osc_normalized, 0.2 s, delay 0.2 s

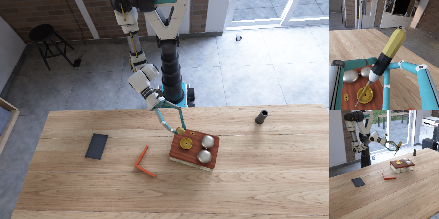R 618 54 1029, 71 62 -34, 57 -79 -25, 18, tips 0 -24 198, 4 11 195, -4 10 195. Base. Camera 951 65 1808, -49 -9 -86, -2 100 -9

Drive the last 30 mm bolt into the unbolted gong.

[-0.009, 0.163, -0.004, 0.040, -0.113, 0.183, 0.79, 0.000, 0.000, 0.000, 0.000, 0.000, 0.000, 0.000, 0.000, 0.000, 0.000, 0.000, 0.000]
